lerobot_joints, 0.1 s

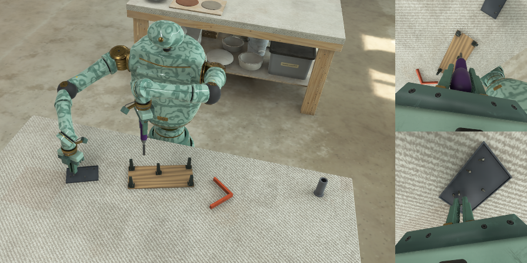R joints 81 42 -80 72 107 -98 73, 590 -309 33, 0 0 -100, 22 98 0, 8. L joints 118 10 -87 77 -118 123 -30, 521 15 310, 0 -1 -100, -82 -57 0, 35. Torso joints 253. Base. Camera 1794 445 1441, -76 -12 -65, -21 98 7
{"right_j1.pos": 81.3, "right_j2.pos": 41.6, "right_j3.pos": -80.0, "right_j4.pos": 72.1, "right_j5.pos": 107.0, "right_j6.pos": -98.4, "right_j7.pos": 72.7, "right_grip.pos": 7, "left_j1.pos": 118.0, "left_j2.pos": 10.4, "left_j3.pos": -86.5, "left_j4.pos": 76.9, "left_j5.pos": -118.1, "left_j6.pos": 123.2, "left_j7.pos": -29.6, "left_grip.pos": 32, "t1.pos": 252.8, "forward.pos": 0.0, "left.pos": 0.0, "turn_left.pos": 0.0}

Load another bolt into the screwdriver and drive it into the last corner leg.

{"right_j1.pos": 80.4, "right_j2.pos": 43.2, "right_j3.pos": -80.3, "right_j4.pos": 72.1, "right_j5.pos": 106.3, "right_j6.pos": -96.5, "right_j7.pos": 80.0, "right_grip.pos": 8, "left_j1.pos": 118.1, "left_j2.pos": 10.4, "left_j3.pos": -86.6, "left_j4.pos": 76.9, "left_j5.pos": -118.1, "left_j6.pos": 123.3, "left_j7.pos": -29.6, "left_grip.pos": 23, "t1.pos": 252.9, "forward.pos": -0.1, "left.pos": 0.0, "turn_left.pos": 0.0}
